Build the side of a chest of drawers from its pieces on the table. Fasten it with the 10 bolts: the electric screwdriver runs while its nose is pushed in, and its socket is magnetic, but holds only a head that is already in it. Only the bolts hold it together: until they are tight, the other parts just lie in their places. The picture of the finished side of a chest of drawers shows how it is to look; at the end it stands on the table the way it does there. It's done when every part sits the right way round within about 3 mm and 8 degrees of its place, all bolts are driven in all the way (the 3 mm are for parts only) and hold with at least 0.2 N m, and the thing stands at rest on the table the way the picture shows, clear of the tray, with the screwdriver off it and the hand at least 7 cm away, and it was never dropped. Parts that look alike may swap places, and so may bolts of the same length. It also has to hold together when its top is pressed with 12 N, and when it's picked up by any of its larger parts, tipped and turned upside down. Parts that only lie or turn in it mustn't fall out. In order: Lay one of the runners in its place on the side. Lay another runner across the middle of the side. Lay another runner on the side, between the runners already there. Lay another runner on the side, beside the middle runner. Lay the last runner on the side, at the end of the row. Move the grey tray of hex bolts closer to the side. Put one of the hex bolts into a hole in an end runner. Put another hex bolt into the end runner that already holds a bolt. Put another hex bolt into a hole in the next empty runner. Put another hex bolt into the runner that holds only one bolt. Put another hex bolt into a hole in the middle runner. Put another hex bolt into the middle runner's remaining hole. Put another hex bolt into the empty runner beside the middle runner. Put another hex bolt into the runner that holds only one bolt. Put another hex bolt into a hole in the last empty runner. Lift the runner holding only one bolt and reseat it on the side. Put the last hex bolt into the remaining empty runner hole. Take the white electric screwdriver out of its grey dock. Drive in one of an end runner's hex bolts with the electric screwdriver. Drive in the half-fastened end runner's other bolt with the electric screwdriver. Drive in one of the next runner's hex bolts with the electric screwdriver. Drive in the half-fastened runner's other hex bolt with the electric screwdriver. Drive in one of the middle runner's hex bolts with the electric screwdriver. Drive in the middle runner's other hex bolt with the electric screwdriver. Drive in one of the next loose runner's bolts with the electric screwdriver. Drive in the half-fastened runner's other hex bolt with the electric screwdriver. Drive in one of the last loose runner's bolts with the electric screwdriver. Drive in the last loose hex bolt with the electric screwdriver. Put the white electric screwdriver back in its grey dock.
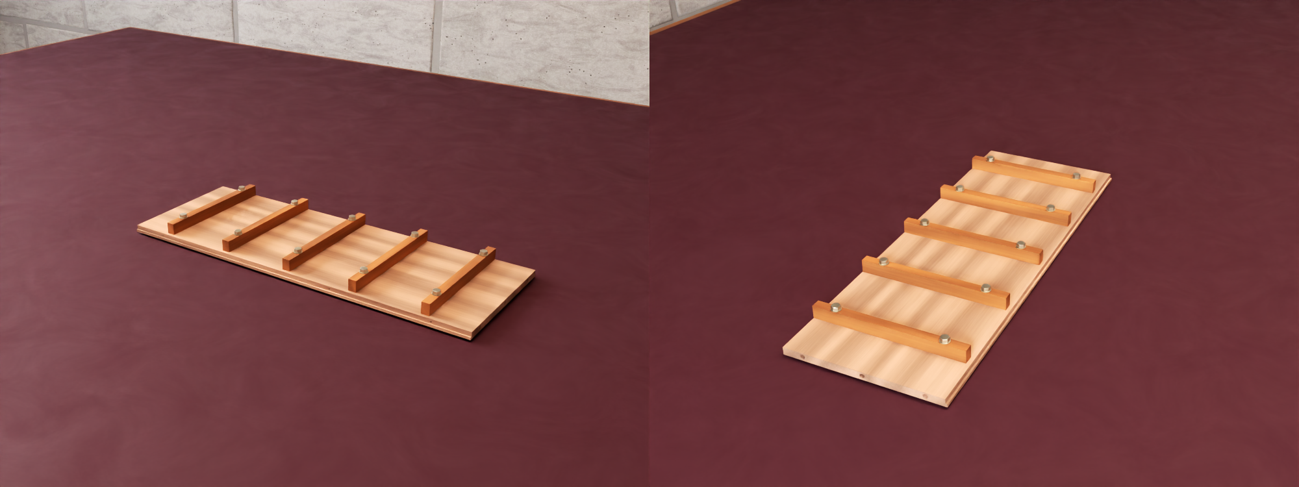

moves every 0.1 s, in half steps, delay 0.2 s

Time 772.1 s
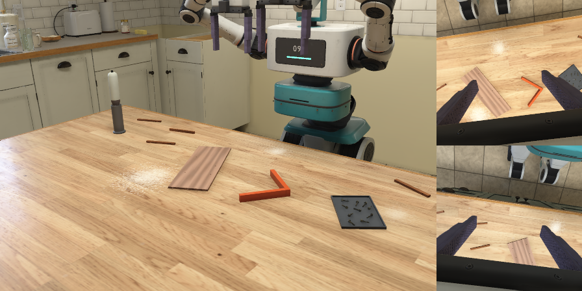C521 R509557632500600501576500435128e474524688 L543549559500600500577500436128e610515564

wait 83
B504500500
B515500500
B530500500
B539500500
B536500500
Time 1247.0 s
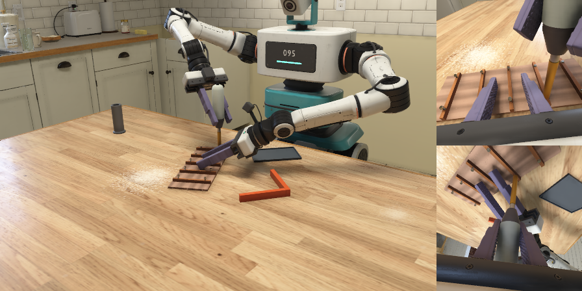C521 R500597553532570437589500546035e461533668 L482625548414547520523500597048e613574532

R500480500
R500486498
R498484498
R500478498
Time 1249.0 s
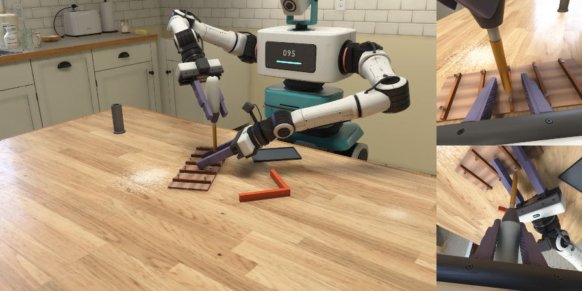C521 R497588539532571437589500546035e465534656 L482625548414547520522500597048e613574532

R498512500
R498508500
hold
hold
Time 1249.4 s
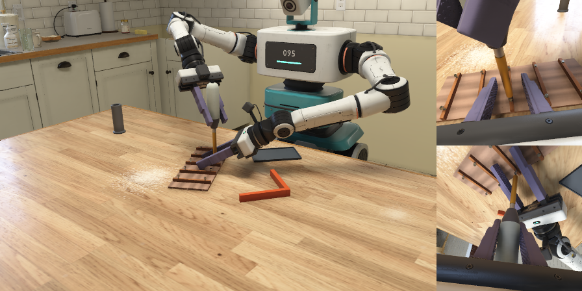C521 R496592539532571437589500546035e464536656 L482625548414547520522500597048e613574532

hold
hold
hold
hold
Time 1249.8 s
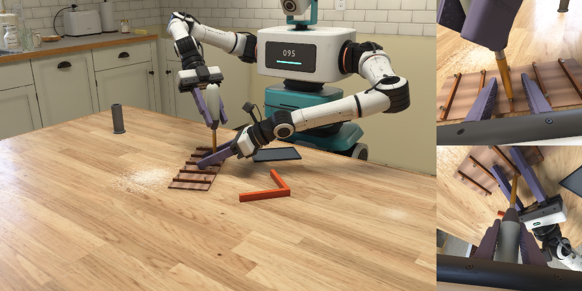C521 R496593539532571437589500546035e464536656 L482625548414547520522500597048e613574532

hold
hold
hold
hold
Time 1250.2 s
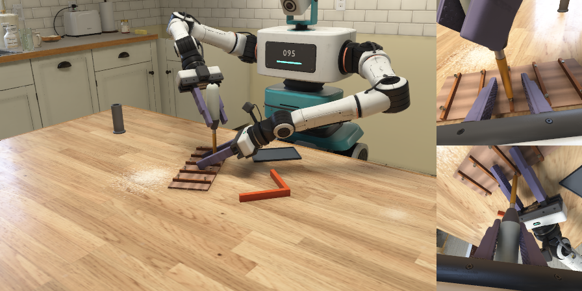C521 R496593539532571437589500546035e464536656 L482625548414547520522500597048e613574532

hold
hold
hold
hold
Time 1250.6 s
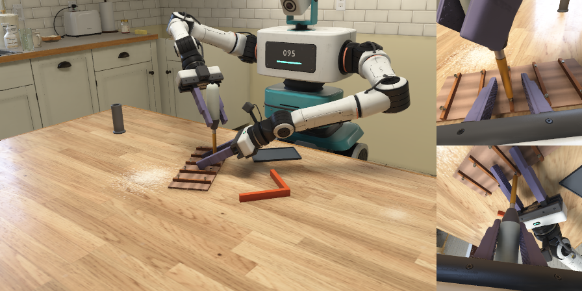C521 R496593539532571437589500546035e464536656 L482625548414547520522500597048e613574532

hold
R500504498
R500506496
R498508498
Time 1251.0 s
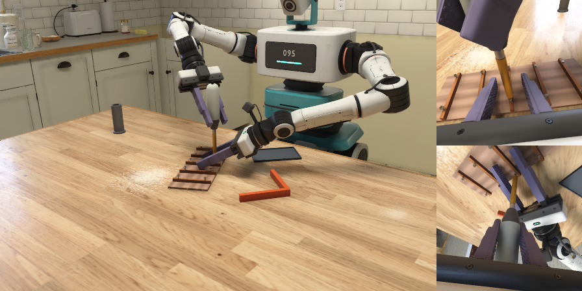C521 R496593539532571437589500546035e464536656 L482625548414547520522500597048e613574532

R498506500
R498506500
R498506500
hold
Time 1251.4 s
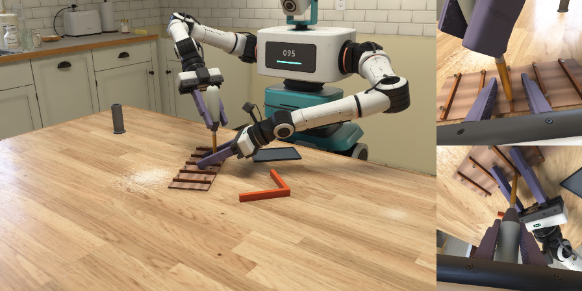C521 R497594538532571437589500546035e464537655 L482625548414547520522500597048e613574532

R500504502
hold
R498504502
R498504502
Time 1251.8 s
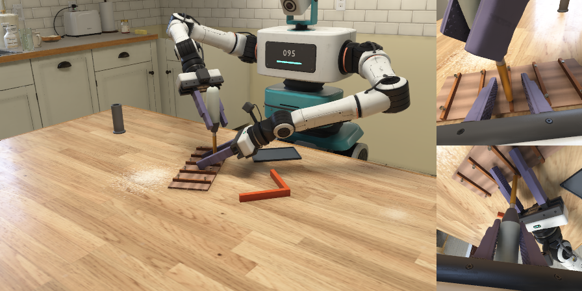C521 R497595538532570437589500546035e464537655 L482625548414547520522500597048e613574532

hold
hold
hold
hold
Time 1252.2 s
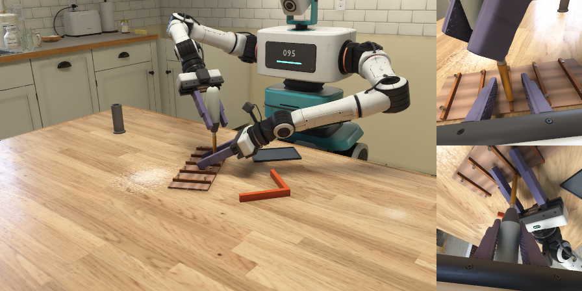C521 R496595539532570437589500546035e464537656 L482625548414547520522500597048e613574532

hold
hold
hold
hold
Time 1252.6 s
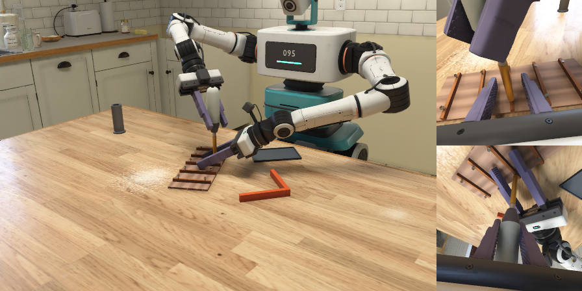C521 R496595539532571437589500546035e464537656 L482625548414547520522500597048e613574532

R500504500
R500508500
R498512500
R498518500
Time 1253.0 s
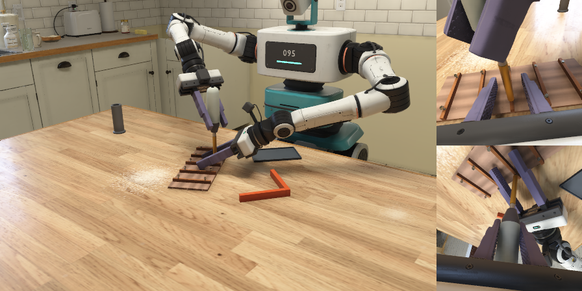C521 R497595539532571437589500546035e464537656 L482625548414547520522500597048e613574532

hold
R498514500
hold
hold
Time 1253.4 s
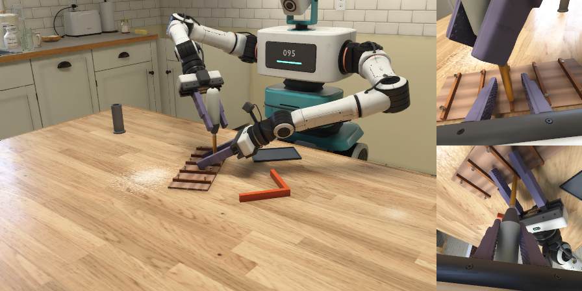C521 R496596539532570437589500546035e464537656 L482625548414547520522500597048e613574532

R500514500
hold
hold
hold
